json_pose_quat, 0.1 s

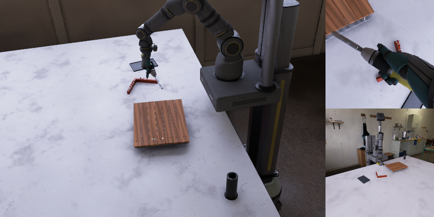R 389 -167 869, -63 -4 -77, 77 6 -63, 0, tips 57 80 65, 17 26 66, 4 23 53. Base. Camera 575 1418 1802, -10 -80 -59, -98 18 -6
{"arm": {"position": [0.389, -0.167, 0.869], "rotation": [0.232, -0.641, -0.690, 0.244], "gripper": 0.000, "thumb": [0.057, 0.080, 0.065], "index": [0.017, 0.026, 0.066], "middle": [0.004, 0.023, 0.053]}, "base": [0.000, 0.000, 0.000]}

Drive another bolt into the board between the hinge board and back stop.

{"arm": {"position": [0.381, -0.238, 0.859], "rotation": [0.226, -0.666, -0.699, 0.127], "thumb": [0.054, 0.080, 0.067], "index": [0.018, 0.025, 0.058], "middle": [0.004, 0.027, 0.049]}}
